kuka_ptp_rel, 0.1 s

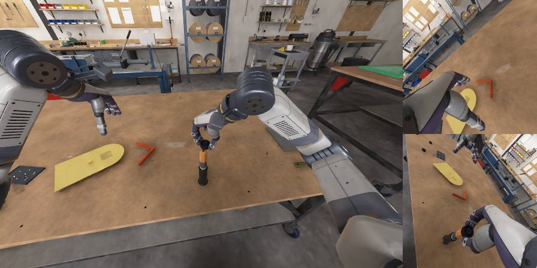R joints 72 35 -45 126 73 -98 35, 442 -71 287, 0 1 -100, 74 68 1, 25, tips 16 26 124, 24 66 125, 7 66 125, -10 43 56, -22 42 51. L joints 74 42 -35 112 58 -113 45, 539 228 339, -1 0 -100, -100 0 1, 96, tips 15 12 123, 21 -106 124, 4 -106 125, -13 -107 122, -28 -104 102. Torso joints 627. Base. Head -8 40. Camera 135 -14 588, 76 -11 -64, -14 -99 0

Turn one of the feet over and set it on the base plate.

R: PTP_REL {A1 -0.08, A2 0.22, A3 0.16, A4 0.09, A5 0.12, A6 0.06, A7 -0.10}
R: GRIP(10.3)
L: PTP_REL {A1 0.11, A2 -0.11, A3 -0.06, A4 0.08, A5 -0.02, A6 -0.14, A7 0.13}
SET_base({forward -0.1, left 29.4, turn_left 0.00})
